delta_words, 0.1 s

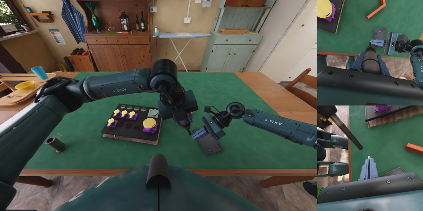R 181 471 264, -66 73 -17, -3 20 98, 2. L 94 312 242, 39 91 11, 92 -40 4, 35. Base. Head 0 44. Camera 543, 0 70 72, 100 0 0

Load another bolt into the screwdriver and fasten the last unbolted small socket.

R left 3 up 3 near 2 tipaway 6 ccw 8 tipleft 4 close 2 L up 1 tipaway 0 close 10 B500500500
